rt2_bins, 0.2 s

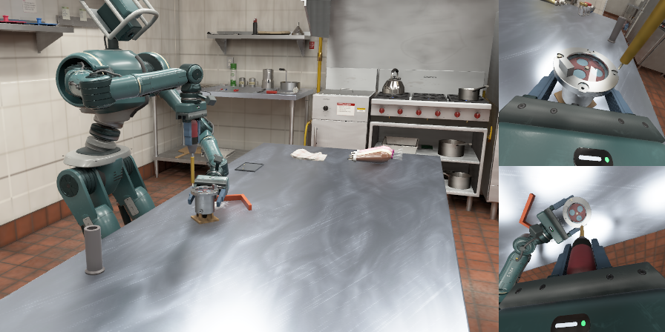R 433 -195 259, 2 -1 -100, -12 -99 0, 36. L 472 -193 62, 13 -94 -30, -99 -14 1, 84. Base. Camera 1095 -1598 553, -31 92 -24, 95 32 1

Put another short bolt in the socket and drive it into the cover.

0 128 128 128 128 128 128 255 128 126 127 128 128 128 61 128 128 128
